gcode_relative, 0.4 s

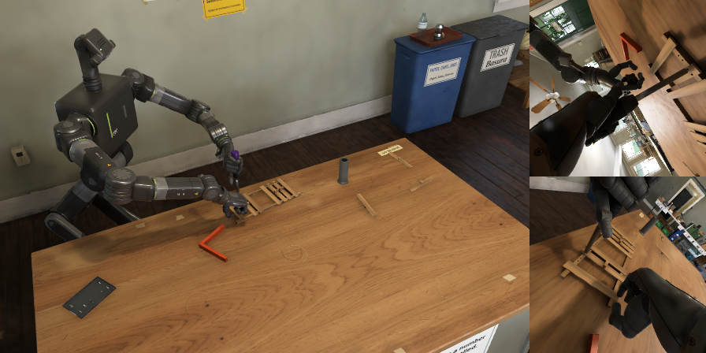R 593 -127 801, 0 0 -100, 66 75 0, 3, tips 18 34 106, 18 61 108, 6 43 74, -10 41 66, -21 39 59. L 609 -1 927, 95 -16 -28, 18 98 6, 0, tips 64 -96 79, 21 -31 76, 5 -27 64, -11 -26 61, -29 -45 74. Base. Camera 1119 -1407 2001, -24 77 -59, 96 27 -5

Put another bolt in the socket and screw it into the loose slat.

T1 G91 G1 X0.0 Y0.0 Z0.0 A0.0 B0.0 C0.0 S3.6
T2 G91 G1 X-0.9 Y-2.4 Z0.3
